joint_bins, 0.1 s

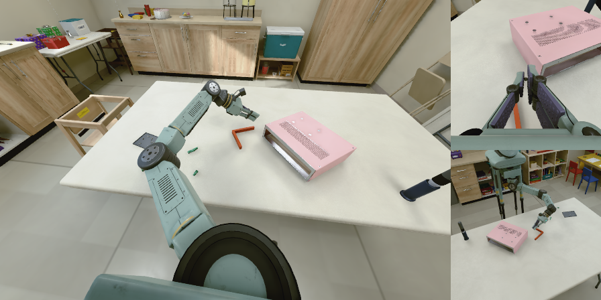R joints -50 78 75 73 57 70 64, 869 -46 123, 17 -82 -54, -98 -19 -2, 5. Torso joints 607. Base. Camera 233 11 574, 65 9 -75, 13 -99 0

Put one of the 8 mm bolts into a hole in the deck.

138 138 131 127 131 135 124 0 128 128 128 128
